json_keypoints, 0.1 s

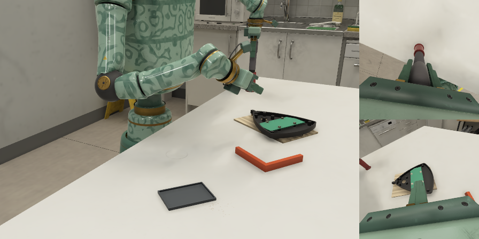R 469 -116 164, 44 75 -50, 86 -50 0, 0. L 270 432 170, 0 -1 -100, 25 -97 1, 34. Base. Camera 777 -1150 455, -46 82 -34, 87 49 0
{"right": {"points": [416.1, -205.7, 223.8, 460.0, -110.7, 164.3, 477.3, -120.8, 164.2]}, "left": {"points": [270.2, 433.3, 289.8, 276.7, 405.8, 170.1, 263.3, 458.3, 169.6]}, "base": [0.0, 0.0, 0.000]}

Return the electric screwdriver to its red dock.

{"right": {"points": [416.2, -205.9, 223.6, 460.1, -110.9, 164.2, 477.4, -121.0, 164.1]}, "left": {"points": [269.8, 432.8, 288.6, 275.3, 410.4, 168.8, 264.4, 453.0, 168.4]}}
